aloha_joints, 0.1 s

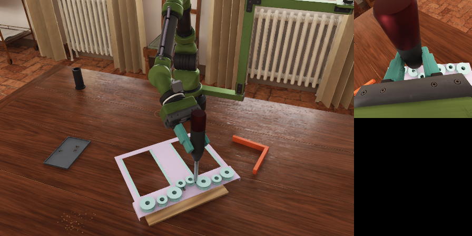R joints -8 14 -1 118 81 43 49, 464 192 975, 53 67 -52, 78 -62 1, 38. Camera 1028 359 1478, -76 -30 -58, -35 93 -1
[-0.142, 0.236, -0.015, 2.056, 1.421, 0.747, 0.862, 0.40]

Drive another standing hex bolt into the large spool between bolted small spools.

[-0.142, 0.242, -0.013, 2.063, 1.438, 0.747, 0.843, 0.29]
